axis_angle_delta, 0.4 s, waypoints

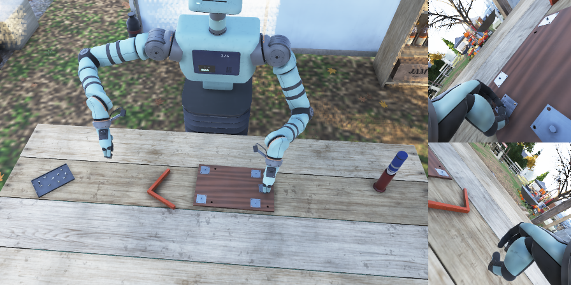R 451 -382 880, 0 0 -100, 99 16 0, 4, tips 15 27 90, 15 52 92, 6 37 62. L 490 228 768, 1 0 -100, -99 11 -1, 0, tips 14 -32 90, 16 -45 91, 6 -36 59. Base. Camera 1201 86 1905, -63 -6 -77, -9 100 0

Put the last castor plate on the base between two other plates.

right rotation: -0.11 0.70 0.71 0.2; thumb: 0.0 0.0 0.0; index: 0.0 0.0 0.0; middle: 0.0 0.0 0.0
left position: 0.0 -0.3 0.0; gripper: 0.4; thumb: 0.0 0.5 0.0; index: -0.1 -0.7 0.0; middle: 0.0 0.0 0.2
